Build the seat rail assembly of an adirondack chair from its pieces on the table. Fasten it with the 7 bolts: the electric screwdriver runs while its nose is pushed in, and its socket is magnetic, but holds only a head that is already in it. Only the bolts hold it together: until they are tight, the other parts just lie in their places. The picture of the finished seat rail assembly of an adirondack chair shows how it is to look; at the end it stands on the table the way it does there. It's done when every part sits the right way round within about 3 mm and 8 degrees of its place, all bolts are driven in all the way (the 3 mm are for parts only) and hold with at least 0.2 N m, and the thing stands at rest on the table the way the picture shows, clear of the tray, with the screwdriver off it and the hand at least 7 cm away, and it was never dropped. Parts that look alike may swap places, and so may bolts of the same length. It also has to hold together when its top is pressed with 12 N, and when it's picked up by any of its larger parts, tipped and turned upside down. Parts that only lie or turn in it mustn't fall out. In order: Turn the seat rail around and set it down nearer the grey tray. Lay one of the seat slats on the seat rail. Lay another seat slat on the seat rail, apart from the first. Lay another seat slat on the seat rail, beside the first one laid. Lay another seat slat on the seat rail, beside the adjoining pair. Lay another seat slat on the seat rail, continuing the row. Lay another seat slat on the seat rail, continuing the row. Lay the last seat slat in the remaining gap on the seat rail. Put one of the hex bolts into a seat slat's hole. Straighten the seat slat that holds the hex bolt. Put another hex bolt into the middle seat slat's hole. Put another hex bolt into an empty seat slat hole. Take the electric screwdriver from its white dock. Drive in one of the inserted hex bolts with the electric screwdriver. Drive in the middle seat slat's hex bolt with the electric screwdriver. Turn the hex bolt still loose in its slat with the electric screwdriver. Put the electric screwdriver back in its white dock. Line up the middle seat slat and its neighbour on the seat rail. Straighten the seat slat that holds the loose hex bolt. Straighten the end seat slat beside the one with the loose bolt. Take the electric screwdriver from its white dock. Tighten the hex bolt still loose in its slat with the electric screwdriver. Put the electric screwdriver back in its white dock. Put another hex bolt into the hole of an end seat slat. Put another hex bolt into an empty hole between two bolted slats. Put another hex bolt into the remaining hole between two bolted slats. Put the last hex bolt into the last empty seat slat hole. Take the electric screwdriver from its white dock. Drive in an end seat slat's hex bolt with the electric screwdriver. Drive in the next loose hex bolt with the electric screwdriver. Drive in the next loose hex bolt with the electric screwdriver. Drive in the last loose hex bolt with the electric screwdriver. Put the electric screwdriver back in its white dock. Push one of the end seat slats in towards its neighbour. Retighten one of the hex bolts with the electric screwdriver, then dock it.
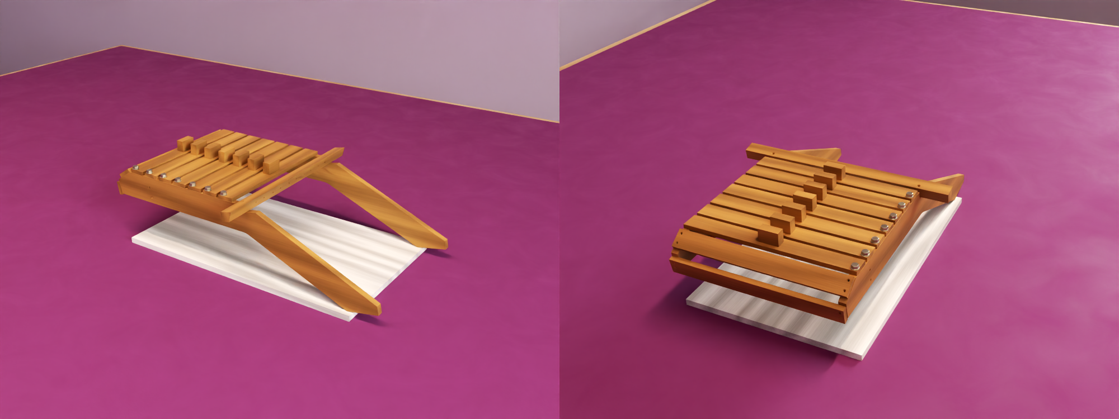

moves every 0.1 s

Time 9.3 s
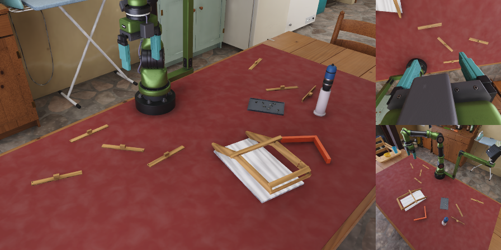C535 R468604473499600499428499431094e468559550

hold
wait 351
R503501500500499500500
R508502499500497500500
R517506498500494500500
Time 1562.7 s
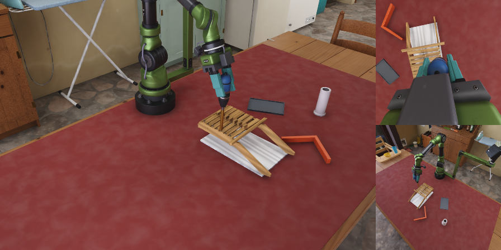C535 R532632478529591470431499428040e468559554

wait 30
R500499500
hold
R501498501
hold
hold
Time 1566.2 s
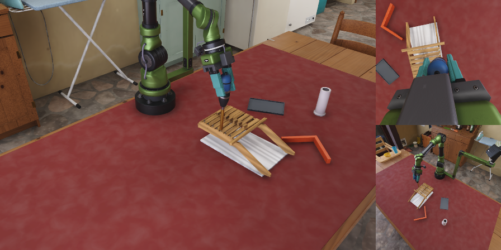C535 R532632479529591470431498428040e468559554

hold
hold
hold
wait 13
R500499499
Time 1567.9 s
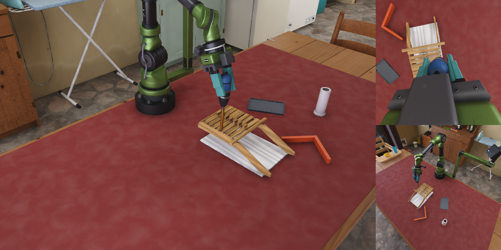C535 R532631479529591470431499428040e468559554

hold
hold
hold
R500499500499500500500
hold
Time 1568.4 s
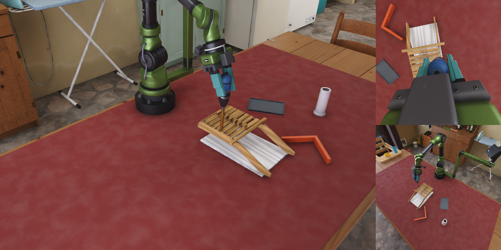C535 R532631478529591470431498428040e468559553

hold
hold
hold
hold
hold
hold
hold
hold
hold
hold
hold
hold
hold
hold
R500499501
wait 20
R500500501
R501501501
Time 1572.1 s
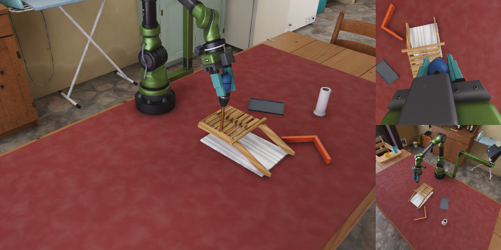C535 R532631479529591470431498428040e468559554

hold
R500501501
hold
hold
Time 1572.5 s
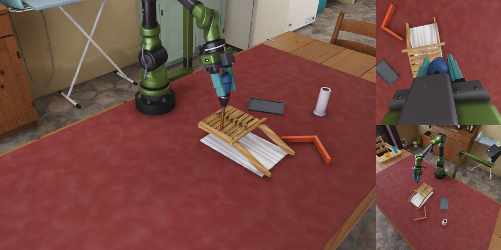C535 R532631479529591469431498428040e468559554

hold
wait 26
R502501500501500501500
R505500500501500503500
R508500500501500505500
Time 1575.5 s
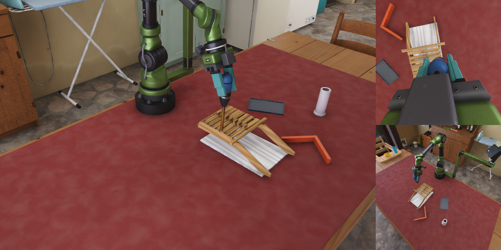C535 R533632479527591470431497428040e469559553

R510501499502500506500
R510502498501500506500
R509501498501500506500
R507501498501500504500
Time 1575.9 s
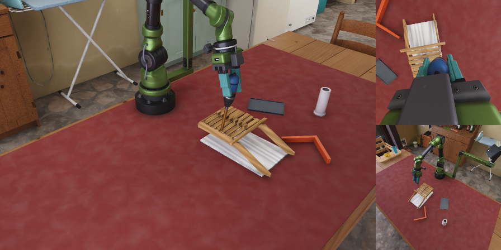C535 R536632479519594472431492428040e475559550

R503500499500500502500
R500500499
R499501499
hold
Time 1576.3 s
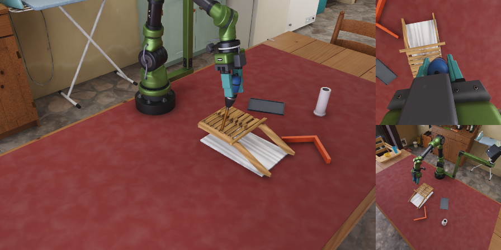C535 R538632478516595472431490428040e477559549

R500502499
R499502500
R497501500499500498500
R494500501499500496500
R492500501499500495500
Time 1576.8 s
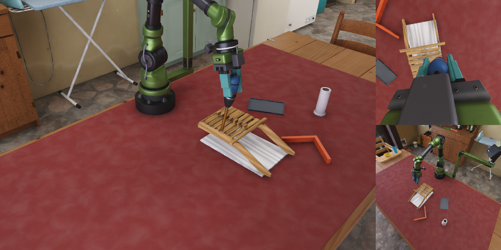C535 R537632478519594472431492428040e475559550

R492501501499500495500
R492501501499500495500
R492500501499500495500
R493501501500500496500
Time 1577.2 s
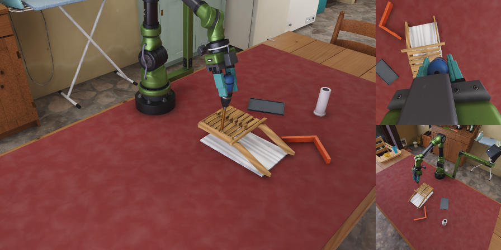C535 R533632479526592470431496428040e469559553

R495502501500500497500
R498502501
hold
hold
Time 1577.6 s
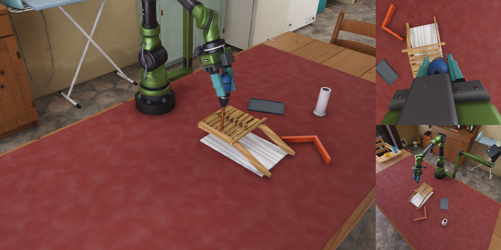C535 R532632479529591470431498428040e468559554

hold
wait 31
R501500500
R501498500
R500498500
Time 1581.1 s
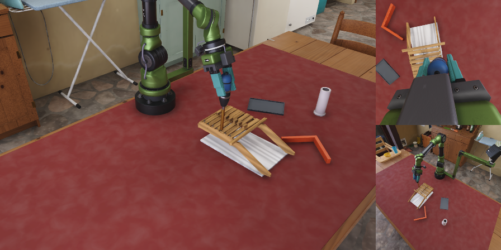C535 R532631479529591470431498428040e468559554

R498497499
hold
hold
R500499500
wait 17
R500499499
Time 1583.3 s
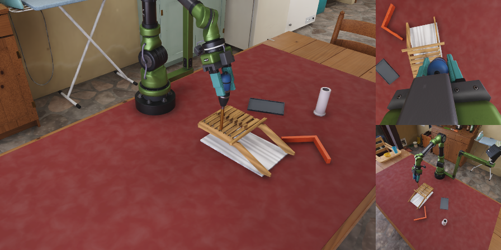C535 R532631479529591470431498428040e468559554

hold
hold
R499499500
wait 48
R500499501
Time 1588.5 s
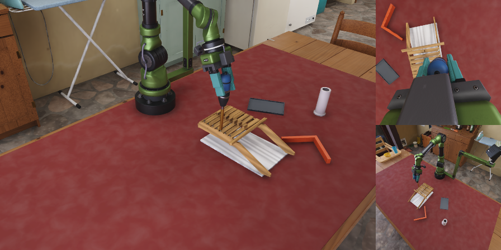C535 R532631478529591470431498428040e468559554

R500500501
R500501501
hold
R500501500
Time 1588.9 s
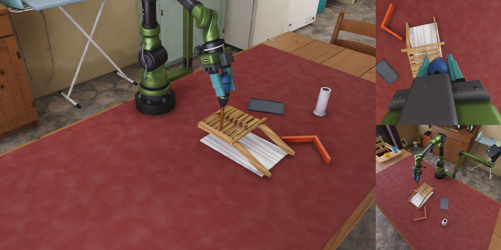C535 R532631479529591470431498428040e468559554

hold
hold
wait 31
R500499500
R501498501
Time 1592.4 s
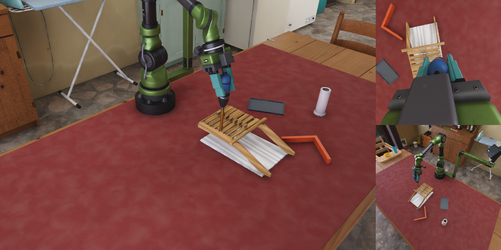C535 R532632479529591470431498428040e468559554

hold
R500498500
hold
hold
hold
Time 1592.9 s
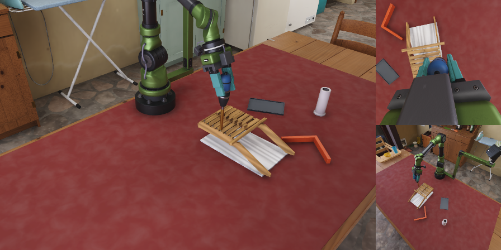C535 R532631479529591470431498428040e468559554

hold
hold
hold
hold
hold
hold
hold
hold
hold
hold
hold
hold
hold
hold
hold
hold
R499500499
hold
hold
hold
hold
hold
hold
hold
hold
hold
hold
hold
hold
hold
hold
hold
hold
hold
hold
R500500500
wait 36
R499500499501500499500
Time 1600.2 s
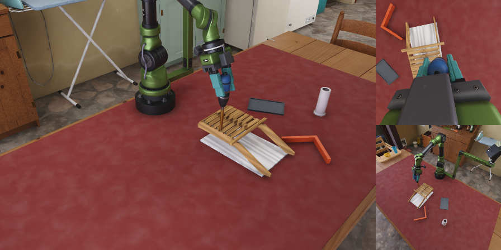C535 R532631478529591470431498428040e468559554

R497500497502500497500
R497500494504500498500
R500501491506500500500
R504501493505500504500
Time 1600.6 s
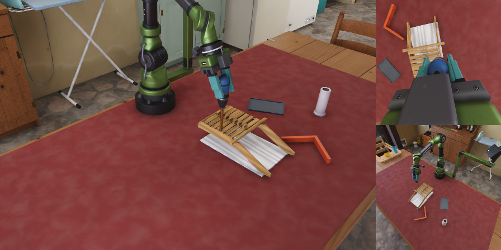C535 R531632476531592476431504428040e470559552

R508501498501500507500
R509500504497500508500
R507499507494500507500
R504499510492500504500
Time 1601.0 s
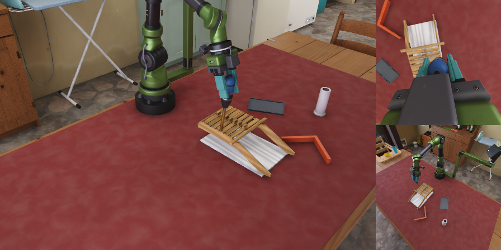C535 R534632477522594473430496428040e474559550

R500498511492499501500
R496498510492499497500
R493498508494499494500
R491498505497500493500
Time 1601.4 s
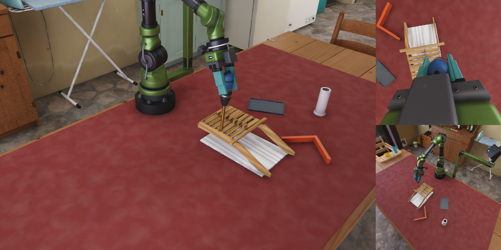C535 R533632481526589464431491428040e466559555

R490498501500500492500
R490498496503500493500
R492499493506500494500
R500499492506500499500
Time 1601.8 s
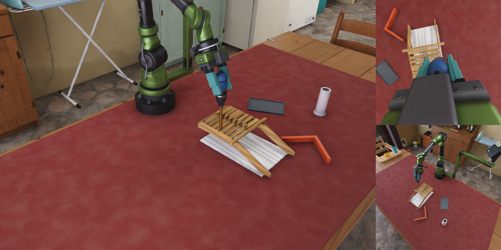C535 R529631480535588467430501428040e462559557

R509499495503500506500
R510500498501500508500
R505500499
R501500499
